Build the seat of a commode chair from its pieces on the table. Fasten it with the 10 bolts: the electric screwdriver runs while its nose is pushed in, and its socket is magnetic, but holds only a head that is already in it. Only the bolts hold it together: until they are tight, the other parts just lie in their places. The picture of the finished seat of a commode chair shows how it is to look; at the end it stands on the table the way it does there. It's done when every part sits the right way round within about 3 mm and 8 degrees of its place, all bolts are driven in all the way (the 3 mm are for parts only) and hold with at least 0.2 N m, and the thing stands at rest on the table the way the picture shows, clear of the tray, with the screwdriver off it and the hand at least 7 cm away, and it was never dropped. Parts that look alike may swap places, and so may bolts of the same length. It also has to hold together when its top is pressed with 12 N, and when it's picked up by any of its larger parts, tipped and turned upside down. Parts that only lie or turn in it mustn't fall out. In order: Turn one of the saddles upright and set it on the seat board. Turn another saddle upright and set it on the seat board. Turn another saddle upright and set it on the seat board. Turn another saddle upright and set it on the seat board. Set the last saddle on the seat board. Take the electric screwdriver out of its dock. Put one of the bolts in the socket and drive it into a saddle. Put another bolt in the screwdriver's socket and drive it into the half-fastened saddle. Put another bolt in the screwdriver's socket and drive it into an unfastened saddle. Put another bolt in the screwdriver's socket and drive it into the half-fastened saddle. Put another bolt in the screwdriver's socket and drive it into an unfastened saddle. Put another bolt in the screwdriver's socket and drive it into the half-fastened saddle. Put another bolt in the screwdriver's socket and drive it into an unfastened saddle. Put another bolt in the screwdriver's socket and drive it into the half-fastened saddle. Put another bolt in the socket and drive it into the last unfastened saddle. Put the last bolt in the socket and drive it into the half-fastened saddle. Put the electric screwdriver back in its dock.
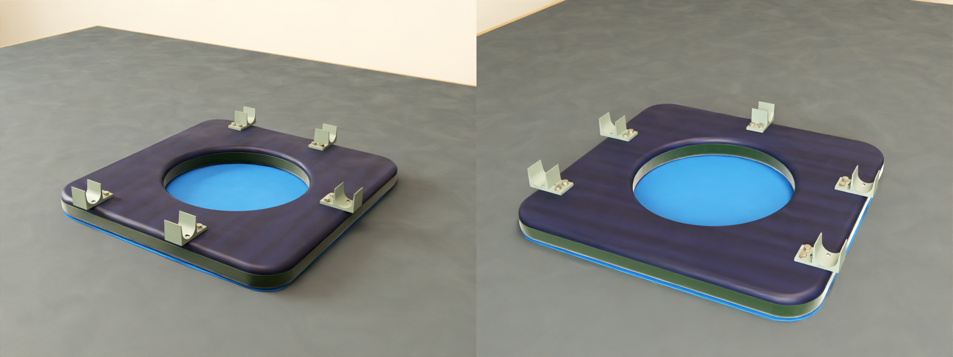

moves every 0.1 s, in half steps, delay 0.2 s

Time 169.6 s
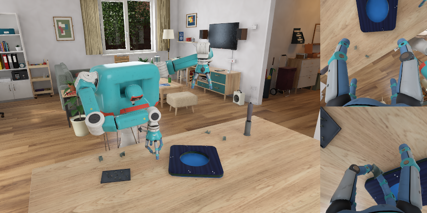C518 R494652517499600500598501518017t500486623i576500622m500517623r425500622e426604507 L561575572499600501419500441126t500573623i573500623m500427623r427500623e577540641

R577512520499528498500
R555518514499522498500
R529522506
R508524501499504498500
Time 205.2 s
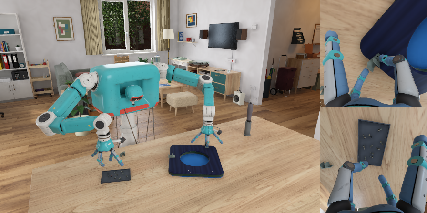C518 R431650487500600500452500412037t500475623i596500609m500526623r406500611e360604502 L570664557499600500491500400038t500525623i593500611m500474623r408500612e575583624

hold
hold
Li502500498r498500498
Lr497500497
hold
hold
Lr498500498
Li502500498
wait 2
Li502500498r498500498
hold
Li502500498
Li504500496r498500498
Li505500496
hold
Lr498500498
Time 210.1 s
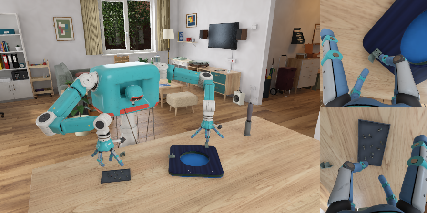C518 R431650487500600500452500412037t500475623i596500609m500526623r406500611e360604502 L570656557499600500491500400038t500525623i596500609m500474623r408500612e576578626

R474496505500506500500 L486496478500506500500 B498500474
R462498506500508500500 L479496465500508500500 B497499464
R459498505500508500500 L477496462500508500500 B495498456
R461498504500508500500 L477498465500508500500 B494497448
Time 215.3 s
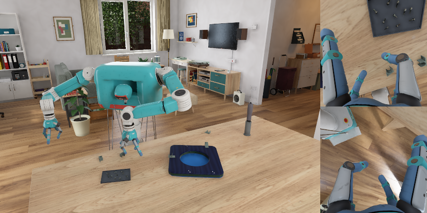C518 R332650557500600501401500484037t500475623i596500609m500526623r406500611e306601625 L454653521500600500428500431052t500532623i596500609m500467623r408500612e525582522

L459518570500488500500
L476530542500492500500
L491536519501496502500
L499524506
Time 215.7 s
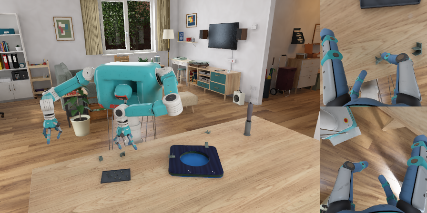C518 R332650557500600500401500484037t500475623i596500609m500526623r406500611e306601625 L444655538501600500436500423052t500532623i596500609m500467623r408500612e514589522

L500506500500500500500
hold
hold
hold
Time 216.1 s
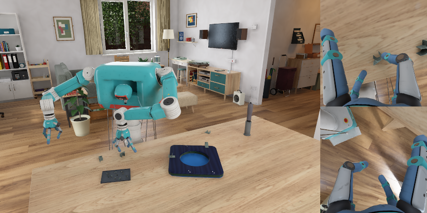C518 R332650557500600500401500484037t500475623i596500609m500526623r406500611e306601625 L443661540500600500437500422052t500532623i596500609m500467623r408500612e512593524

hold
L501496502
hold
hold
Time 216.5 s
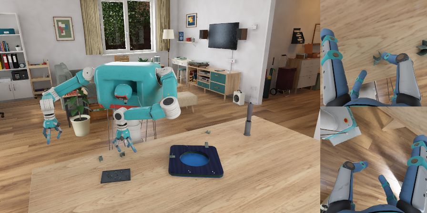C518 R332650557500600500401500484037t500475623i596500609m500526623r406500611e306601625 L443661540500600500437501422052t500532623i596500609m500467623r408500612e512593524

hold
hold
hold
hold
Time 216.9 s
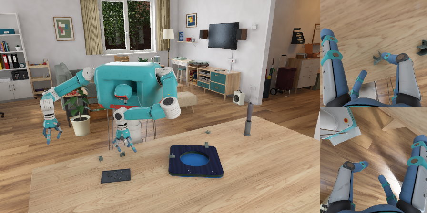C518 R332650557500600500401500484037t500475623i596500609m500526623r406500611e306601625 L443661540500600500437500422052t500532623i596500609m500467623r408500612e512593524

hold
hold
hold
hold
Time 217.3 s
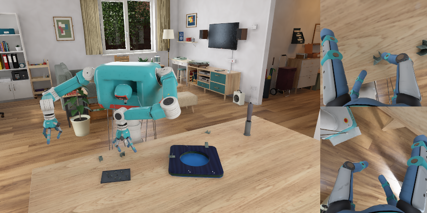C518 R332650557500600500401500484037t500475623i596500609m500526623r406500611e306601625 L443661540500600500437500422052t500532623i596500609m500467623r408500612e512593524

hold
hold
hold
hold
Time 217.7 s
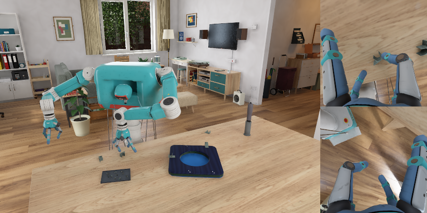C518 R332650557500600500401500484037t500475623i596500609m500526623r406500611e306601625 L443661540500600500437500422052t500532623i596500609m500467623r408500612e512593524

hold
hold
hold
hold
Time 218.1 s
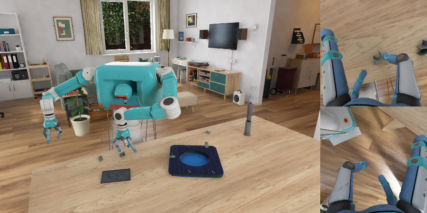C518 R332650557500600500401500484037t500475623i596500609m500526623r406500611e306601625 L443661540500600500437500422052t500532623i596500609m500467623r408500612e512593524

hold
L495500504504502505500
L489510508511504512500
L487518510513504515500
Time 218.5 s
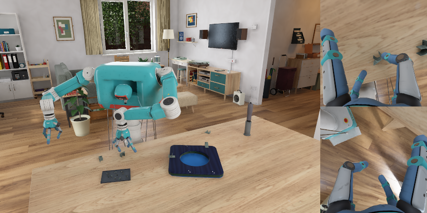C518 R332650557500600500401500484037t500475623i596500609m500526623r406500611e306601625 L443661540500600500437500422052t500532623i596500609m500467623r408500612e512593524

L486524508511504514500
L490524507508502511500
L495522506
L498516501
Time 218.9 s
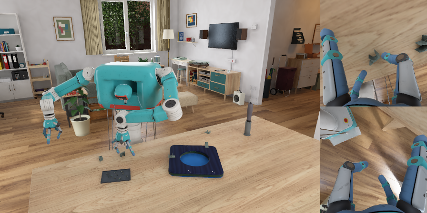C518 R332650557500600500401500484037t500475623i596500609m500526623r406500611e306601625 L440666542490599510435501424052t500532623i596500609m500467623r408500612e515598526

L500512503
L501506502
L501500502
hold
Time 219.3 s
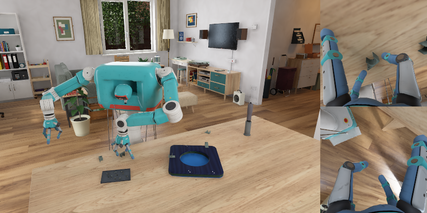C518 R332650557500600500401500484037t500475623i596500609m500526623r406500611e306601625 L439670542489599511435501424052t500532623i596500609m500467623r408500612e515600527

hold
hold
hold
hold
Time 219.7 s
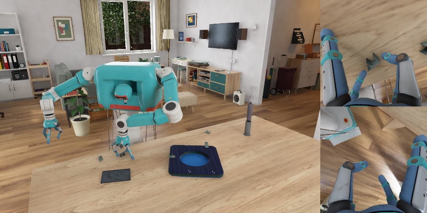C518 R332650557500600500401500484037t500475623i596500609m500526623r406500611e306601625 L439670542489599511435501424052t500532623i596500609m500467623r408500612e515600527

hold
hold
hold
hold
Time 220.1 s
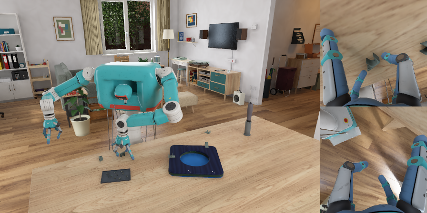C518 R332650557500600500401500484037t500475623i596500609m500526623r406500611e306601625 L439670542489599511435501424052t500532623i596500609m500467623r408500612e515600527

hold
hold
hold
hold
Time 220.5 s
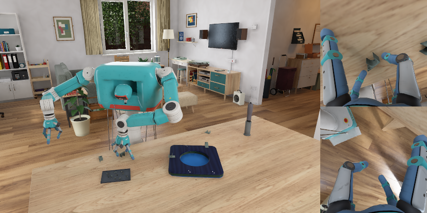C518 R332650557500600500401500484037t500475623i596500609m500526623r406500611e306601625 L439670542489599511435501424052t500532623i596500609m500467623r408500612e515600527

Lt500496500m500505500
hold
Lt500496500
Lt500496500m500505500
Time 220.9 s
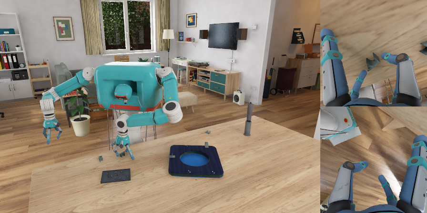C518 R332650557500600500401500484037t500475623i596500609m500526623r406500611e306601625 L439670542489599511435501424051t500532623i596500609m500468623r408500612e515600527

Lt500496500m500505500
Lt500496500
Lt500496500m500505500
Lt500496500m500505500
